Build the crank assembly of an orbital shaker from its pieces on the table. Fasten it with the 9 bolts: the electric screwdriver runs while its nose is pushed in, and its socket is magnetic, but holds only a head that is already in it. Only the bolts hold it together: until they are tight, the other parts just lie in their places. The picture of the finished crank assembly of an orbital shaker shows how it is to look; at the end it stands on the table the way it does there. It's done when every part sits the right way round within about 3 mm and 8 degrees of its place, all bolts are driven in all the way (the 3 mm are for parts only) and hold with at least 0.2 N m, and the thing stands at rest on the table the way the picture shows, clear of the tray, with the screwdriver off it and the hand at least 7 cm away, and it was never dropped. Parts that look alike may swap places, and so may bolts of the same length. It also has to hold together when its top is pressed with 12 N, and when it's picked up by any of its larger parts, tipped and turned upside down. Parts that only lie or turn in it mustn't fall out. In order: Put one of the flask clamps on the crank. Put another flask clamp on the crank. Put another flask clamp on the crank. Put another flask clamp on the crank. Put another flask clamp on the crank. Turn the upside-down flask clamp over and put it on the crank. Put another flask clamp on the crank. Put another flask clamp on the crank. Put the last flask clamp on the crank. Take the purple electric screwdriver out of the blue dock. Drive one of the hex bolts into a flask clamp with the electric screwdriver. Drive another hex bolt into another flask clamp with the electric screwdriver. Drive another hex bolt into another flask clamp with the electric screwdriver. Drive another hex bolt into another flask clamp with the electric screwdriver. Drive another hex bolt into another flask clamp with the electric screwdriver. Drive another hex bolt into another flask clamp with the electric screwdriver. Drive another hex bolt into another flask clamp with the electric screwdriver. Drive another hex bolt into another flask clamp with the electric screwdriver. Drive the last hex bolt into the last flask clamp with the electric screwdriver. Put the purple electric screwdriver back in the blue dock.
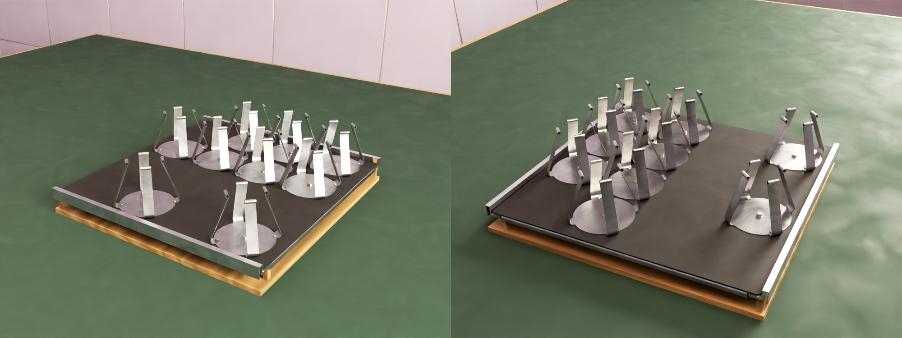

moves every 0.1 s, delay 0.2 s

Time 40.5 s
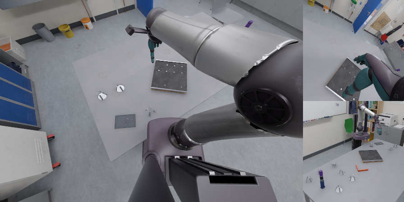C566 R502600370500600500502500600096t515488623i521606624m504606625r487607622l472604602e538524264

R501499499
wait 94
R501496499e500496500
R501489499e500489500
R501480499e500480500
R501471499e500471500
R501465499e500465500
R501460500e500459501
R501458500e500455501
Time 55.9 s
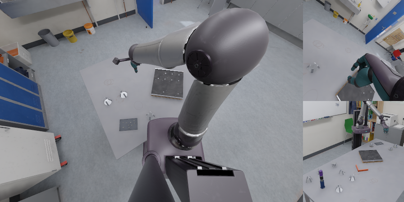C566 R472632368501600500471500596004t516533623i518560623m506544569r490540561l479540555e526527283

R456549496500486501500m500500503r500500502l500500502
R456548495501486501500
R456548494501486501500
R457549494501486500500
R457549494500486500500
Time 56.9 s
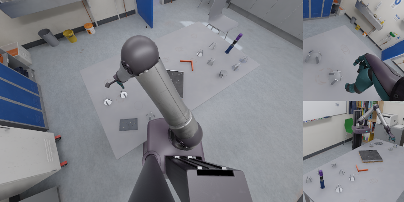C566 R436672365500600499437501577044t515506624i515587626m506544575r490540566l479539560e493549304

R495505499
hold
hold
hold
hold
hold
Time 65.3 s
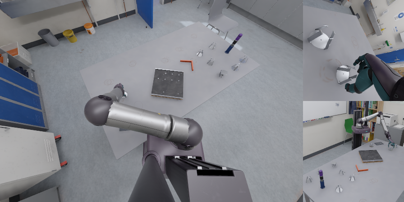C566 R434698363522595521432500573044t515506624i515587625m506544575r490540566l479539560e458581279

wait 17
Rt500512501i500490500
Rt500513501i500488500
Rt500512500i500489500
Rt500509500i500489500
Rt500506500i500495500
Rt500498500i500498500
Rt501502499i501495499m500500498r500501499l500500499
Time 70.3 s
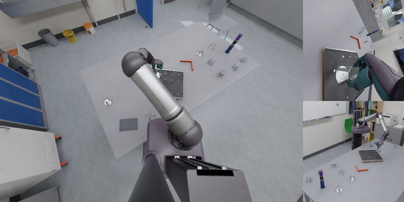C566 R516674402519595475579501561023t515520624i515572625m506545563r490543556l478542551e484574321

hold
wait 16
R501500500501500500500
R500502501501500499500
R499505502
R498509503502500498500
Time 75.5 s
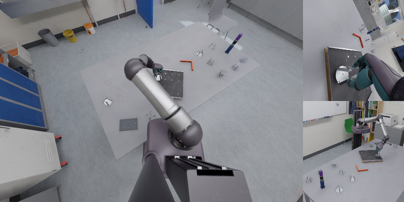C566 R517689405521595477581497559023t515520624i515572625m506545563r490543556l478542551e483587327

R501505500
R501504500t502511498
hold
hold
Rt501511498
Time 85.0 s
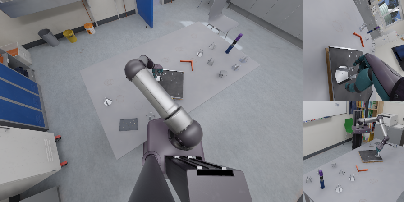C566 R517690405520595477581497558042t515507624i515586626m506543574r490540566l479539559e483588327

R453487473502485503500t501509500i501492500m500500497r500500497l500500497
R445492468503483503500t500498500i500501500m500500501r500500501l500500501
R441494467503482504500r500500501l500500501
R440494467503482504500
R441495467502481504500
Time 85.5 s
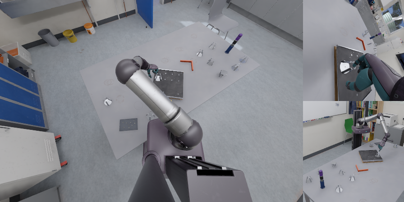C566 R503683398521596482571497570034t515513624i516581626m506543572r490540564l479539558e476579316

R441496467502481504500
R440497466502481505500
R439497466502482505500
R439496466502482505500
R441496466501482505500
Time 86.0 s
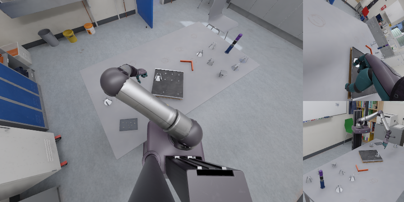C566 R478682386519598491551498586043t515507624i515586626m506543574r490540566l479539559e469572299

R442496466501481505500
R443496466501481505500e496493474
R442496466501481505500
R441495465500481505500
R441495465500481505500
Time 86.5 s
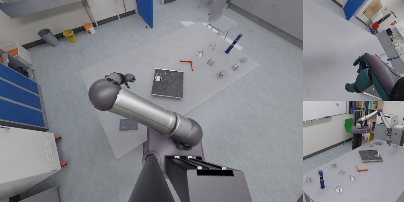C566 R453680373514599497527499596043t515507624i515586626m506543574r490540566l479539559e465569286

R441495464500481505500
R441496465500481505500
R441496466500481505500
R442497467499482505500
R444496469499482505500
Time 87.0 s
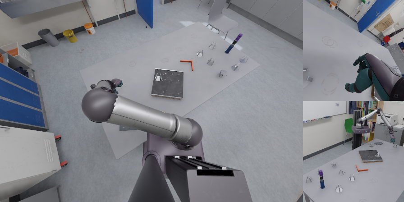C566 R429679360508600501501499600043t515507624i515586626m506543574r490540566l479539559e464567278

R447496471499483505500
R456496477499486504500
R467498483499489503500
R481499490
hold
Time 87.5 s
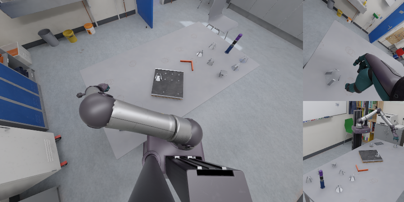C566 R406678348501600501476500597043t515507624i515586626m506543574r490540566l479539559e463568275

hold
hold
hold
hold
hold
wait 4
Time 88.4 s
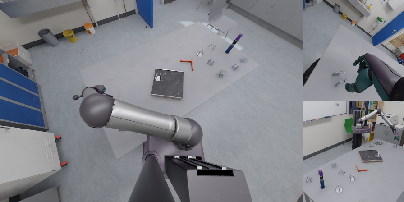C566 R401678345500600500471500596043t515507624i515586626m506543574r490540566l479539559e463569275

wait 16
R501501499500500499500
R500505499501500496500
R499513499503499492500
R497523499505499486500
R497532499506499482500
R497537498507499481500
R499538498506499483500
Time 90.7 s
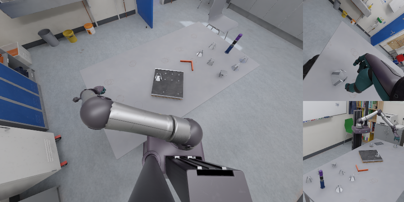C566 R400683345510599503470500595043t515507624i515586626m506543574r490540566l479539559e461573275

R499535498504499488500
R500528498
R500520499
R501511499
R501506500
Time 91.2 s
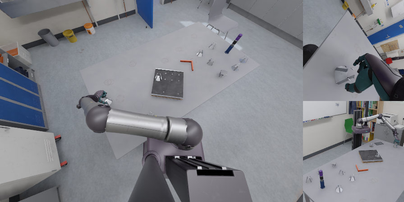C566 R400697345529595509469500595043t515507624i515586626m506543574r490540566l479539559e454591275

hold
hold
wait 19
Rt500503500
Rt500512500i500490500
Rt500512500
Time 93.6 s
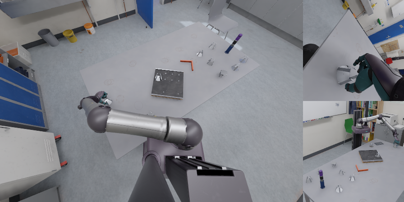C566 R400699345529595509469500595043t515507624i515586626m506543574r490540566l479539559e454594275

Rt500511500i500490500
Rt500509500i500494500
Rt500496500i500493500
Rt500499499i500496499
Rt501503499i501492498m500500498r500500499l500500499
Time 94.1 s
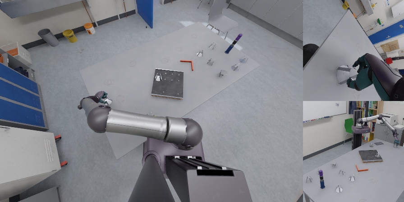C566 R400699345529595509469500595026t514519625i515576626m506543574r490540566l479539559e454594275

R501499499t501512498i501491498m500500497r500500497l501500497
R502494499t501513498
R502487499t501513498i501490498m500500497r500500497
R508478501i501489498m500500497r500500497l500500498
R517471502500499500500i501488498m500500497l500500498
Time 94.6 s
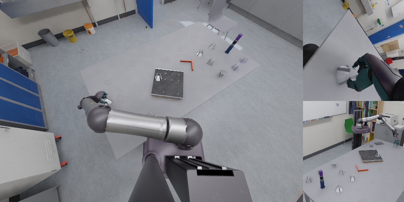C566 R400698345529595509469500595024t515519624i515573625m506544572r490540563l479539557e454593275

R532472505500498500500m500500497r500500497l500500498
R546478507500497500500t501510498m500500497r500500497l500501498
R557484509500496499500m500500497l500501498
R563487511500495499500m500500497r500501497l500501498
R566489511500495500500m500500497l500501498
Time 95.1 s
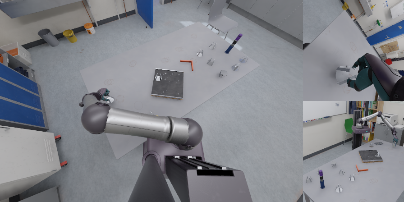C566 R410689347529595510467500594022t515521624i515571625m506544567r491540559l479540554e457582273

R567490512500495500500t500510499
R568491512500496500500m500501498r499501499l500501499
R568491512500496500500l500501499
R568491511500496500500t500511498r499501499
R568492509500495500500r500502499
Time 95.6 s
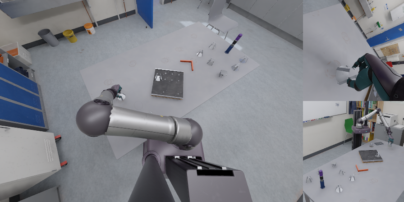C566 R437685352528595512461500592022t515520624i515571625m506544563r490541557l479541551e462569269

R568491509500495500500
R568491509500495500500t501511498
R568491509500496500500e499503501
R568491510500496500500
R568491510500496500500
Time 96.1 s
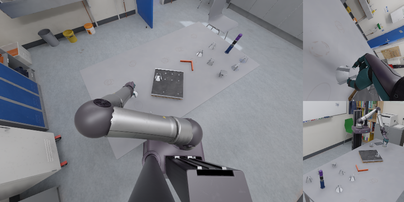C566 R464682356527595514454500589022t515521624i515571625m506545563r490543556l478542551e464565268

R567490512500495500500
R567490512500495500500
R568490511500495500500e500507535
R569491510500495500500
R569492510500495500500
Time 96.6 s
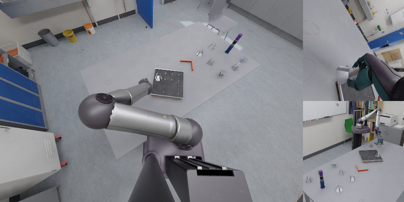C566 R491678361526595516448500586022t515521624i515571625m506545563r490543556l478542551e464567273

R568493511500495500500e510510554
R566493512500496500500
R558499509500496500500
R546508507500497500500e513520549
R531521504
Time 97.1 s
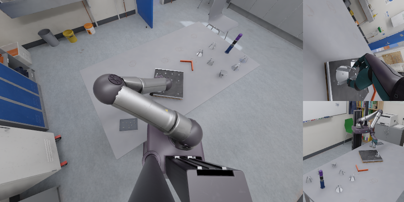C566 R518675365525595517443500582022t515521624i515571625m506545563r490543556l478542551e466571293

R516532502
R507534500
R503528499e496530514
R502518498
hold
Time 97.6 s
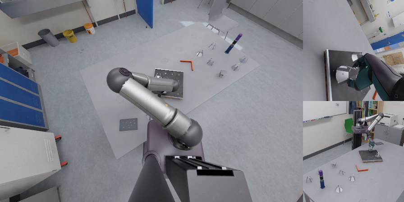C566 R527685367525595518441500581022t515521624i515571625m506545563r490543556l478542551e470581309

hold
R501500499
hold
hold
hold
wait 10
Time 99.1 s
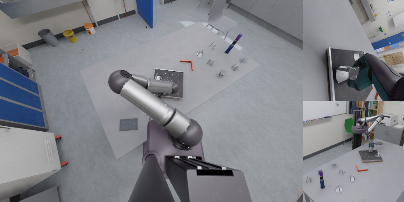C566 R528689366525595518441500581022t515521624i515571625m506545563r490543556l478542551e469587311

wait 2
R501500499
R501502499501500500500
R500503498
R500505497
R500505497501500500500
R501506498
R501505499501500500500
R501503499
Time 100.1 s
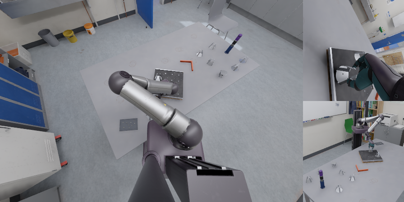C566 R527690366525595518441500581022t515521624i515571625m506545563r490543556l478542551e468589311

R501502499
hold
hold
hold
hold
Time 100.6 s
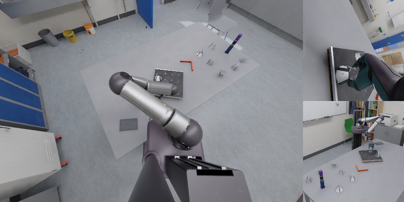C566 R527692366525595519441499581023t515520624i515572625m506545563r490543556l478542551e468590312

hold
hold
hold
hold
Rt501510498
hold
hold
Rt501511498
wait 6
Rt501505499i501495499
Rt499500500i500499500
Rt500498500i500502500
Rt500496500i500504500
Rt500490500i500512500m500499503r500499502l500499501
Rt500486500i500515500m500499506r500496504l500498505
R501499499t500491500i500511500r500499505l500499504
Rt501496500i500504500m500500506r500499503l501498504
Rm500500506r500501505l501499504
Rl501499504
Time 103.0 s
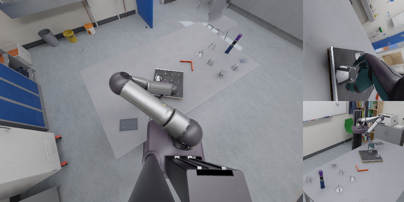C566 R527692366525595519441499581043t514507624i515586625m506544568r490540559l478540554e468590312

hold
Rm500500501r500500502
Rl500500501
hold
Rr500499501
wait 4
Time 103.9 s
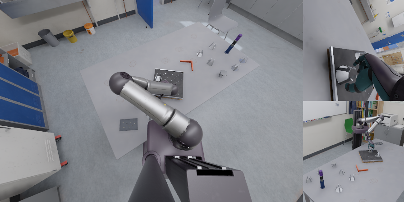C566 R528692366525595519441499581043t515507624i515586625m506543574r490540566l479539559e468590312

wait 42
R501499499
R501495499
R501490499
R501482499
R501476499e502479490
R501475499
R501479498
R501486498
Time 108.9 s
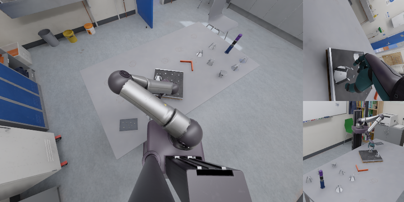C566 R528687366525595519441499581043t515507624i515586625m506543574r490540566l479539559e468586310

hold
hold
hold
hold
hold
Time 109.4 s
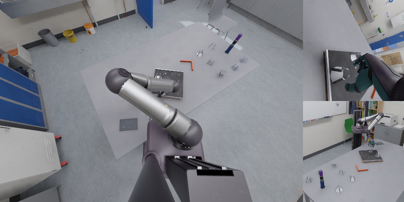C566 R528682366525595519441499581043t515507624i515586625m506543574r490540566l479539559e469580308

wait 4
B502496503
B504488509
B508479516
B511471522
B514463527
B517456533
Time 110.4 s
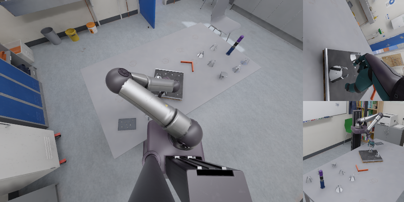C566 R528681366525595519441499581043t515507624i515586625m506543574r490540566l479539559e469580308

B520449538
B522444542
B524440545
B526437548
B527435550
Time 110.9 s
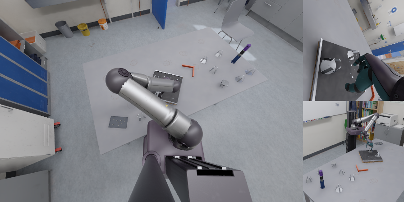C566 R528682366525595519441499581043t515507624i515586625m506543574r490540566l479539559e467580308

B527434551
B527434551
B527434550
B526437548
B524440546
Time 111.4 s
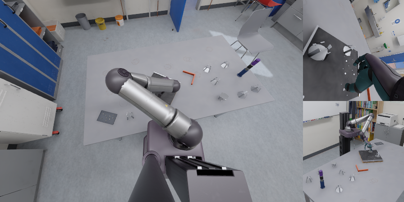C566 R527682366525595519441499581043t515507624i515586625m506543574r490540566l479539559e466580308

B522445543
B520450539
B517456533
B514462528
R500499499 B511470522
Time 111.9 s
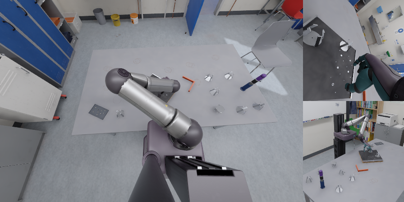C566 R527682366525595519441499581043t515507624i515586625m506543574r490540566l479539559e467580307

B508479516
B505488510
hold
hold
hold
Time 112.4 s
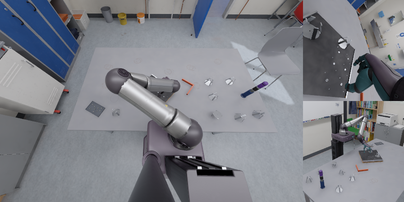C566 R527682366525595519441499581043t515507624i515586625m506543574r490540566l479539559e468580307

hold
hold
hold
hold
hold
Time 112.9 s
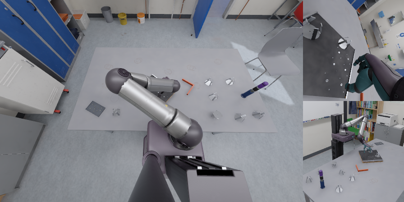C566 R527682366525595519441499581043t515507624i515586625m506543574r490540566l479539559e469580307

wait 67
R497499497
R490499494500499501500
R477498488499498502500
R463497483498498503500e490485467
R451497478497497503500
R444498475497497504500i500501500
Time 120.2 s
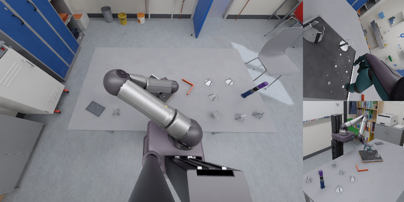C566 R523681364524595519440499580043t515507624i515586625m506543574r490540566l479539559e468579305

R441498473497496504500e492479449
R441498473496496504500
R441497472496496504500e500478450
R440496471496496504500t500499500
R440495471496496504500
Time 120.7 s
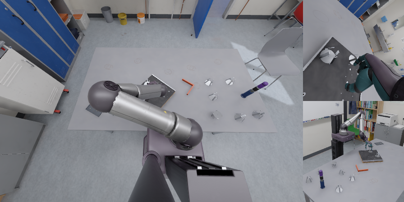C566 R500681354518597515436499577043t515507624i515587625m506543574r490540566l479539559e464571286

R440495471496496504500e509479461
R441496472496496504500
R440498473496496504500
R440498474497496504500
R440498474497496504500e509489480
